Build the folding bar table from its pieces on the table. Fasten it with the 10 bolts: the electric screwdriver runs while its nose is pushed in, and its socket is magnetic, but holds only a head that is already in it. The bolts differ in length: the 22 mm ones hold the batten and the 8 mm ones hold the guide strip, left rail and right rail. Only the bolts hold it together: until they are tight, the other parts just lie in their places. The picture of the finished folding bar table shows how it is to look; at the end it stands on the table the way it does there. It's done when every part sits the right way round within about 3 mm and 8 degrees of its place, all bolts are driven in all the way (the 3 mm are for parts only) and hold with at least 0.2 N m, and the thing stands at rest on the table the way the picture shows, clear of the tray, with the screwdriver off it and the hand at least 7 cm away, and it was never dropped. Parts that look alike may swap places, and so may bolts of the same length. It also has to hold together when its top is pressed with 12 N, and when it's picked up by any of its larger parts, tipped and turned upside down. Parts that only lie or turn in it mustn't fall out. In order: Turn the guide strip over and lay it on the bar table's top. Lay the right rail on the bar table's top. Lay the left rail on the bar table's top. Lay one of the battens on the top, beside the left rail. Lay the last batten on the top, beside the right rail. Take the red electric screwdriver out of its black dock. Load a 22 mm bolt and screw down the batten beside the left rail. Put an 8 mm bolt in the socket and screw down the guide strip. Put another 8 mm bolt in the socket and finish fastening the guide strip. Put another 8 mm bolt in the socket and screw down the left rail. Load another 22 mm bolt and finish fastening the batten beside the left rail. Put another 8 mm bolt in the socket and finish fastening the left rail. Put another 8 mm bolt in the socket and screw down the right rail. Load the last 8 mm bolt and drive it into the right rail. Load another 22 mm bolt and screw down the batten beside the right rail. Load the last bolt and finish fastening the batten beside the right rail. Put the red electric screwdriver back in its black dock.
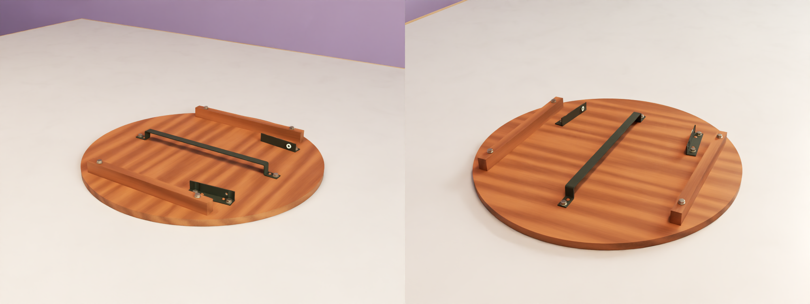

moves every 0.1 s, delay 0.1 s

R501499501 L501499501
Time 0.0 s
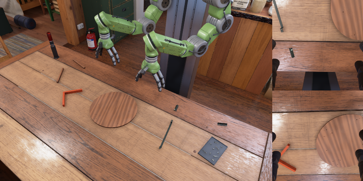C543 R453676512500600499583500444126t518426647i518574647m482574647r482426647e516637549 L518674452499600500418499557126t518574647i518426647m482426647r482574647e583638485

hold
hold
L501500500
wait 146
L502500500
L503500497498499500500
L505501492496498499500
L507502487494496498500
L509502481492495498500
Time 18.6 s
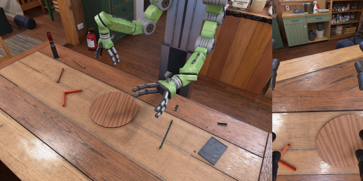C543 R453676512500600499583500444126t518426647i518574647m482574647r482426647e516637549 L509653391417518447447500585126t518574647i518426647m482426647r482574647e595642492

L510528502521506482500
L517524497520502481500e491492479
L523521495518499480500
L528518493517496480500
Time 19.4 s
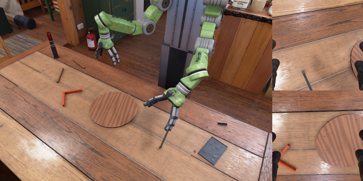C543 R453676512500600499583500444126t518426647i518574647m482574647r482426647e516637549 L528672388442576471440485578126t518574647i518426647m482426647r482574647e590635477

L537501494509489484500e496493487
L534499495507489485500
L531498496506490487500
L527496496505491489500
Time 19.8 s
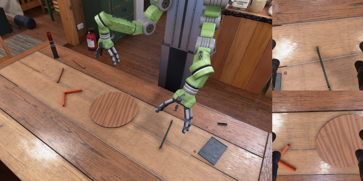C543 R453676512500600499583500444126t518426647i518574647m482574647r482426647e516637549 L542673386463589473427490568126t518574647i518426647m482426647r482574647e589633473

L523496497504493490500
L519495498503494492500
L514497500502496494500
L509498500501497496500e499502497
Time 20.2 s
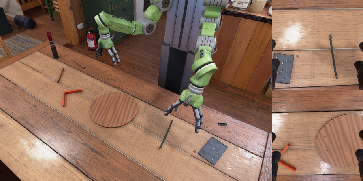C543 R453676512500600499583500444126t518426647i518574647m482574647r482426647e516637549 L552672384478595476420497559126t518574647i518426647m482426647r482574647e588629470

L504499501
hold
L500500501
hold
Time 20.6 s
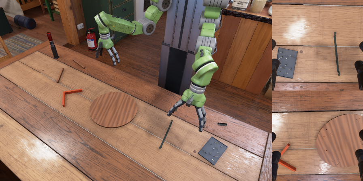C543 R453676512499600499583500444126t518426647i518574647m482574647r482426647e516637549 L555671384482595476418499557126t518574647i518426647m482426647r482574647e588630470

hold
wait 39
Li500501500m500501500r500499500
L500503501501499501500t500495500i500505500m500505500r500495500
L500508502502499503500
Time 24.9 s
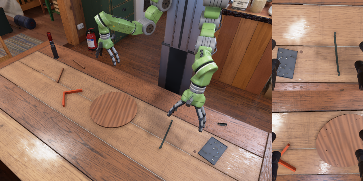C543 R453676512500600499583500444126t518426647i518574647m482574647r482426647e516637549 L554672384482595476418499557126t518574647i518427647m482427647r482573647e588630470

L500517504504498507500t500495500i500504500m500504500r500496500
L499526506506496511500t500495501i500508502m500508502r500492502
L499536508509495514500t500485503i500523504m500523504r500477504
L498540508510495515500t500476503i500537503m500537503r500463503
